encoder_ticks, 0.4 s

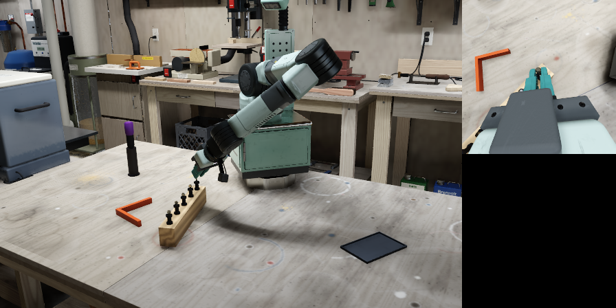R joints -17 72 -56 128 31 35 94, 159 -283 119, -65 -31 -69, -46 89 3, 11. Camera 1541 -449 627, -93 19 -31, 21 98 -3
1857,2870,1410,3504,2405,2451,3114,11

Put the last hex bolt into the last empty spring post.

1860,2874,1415,3504,2408,2447,3114,0
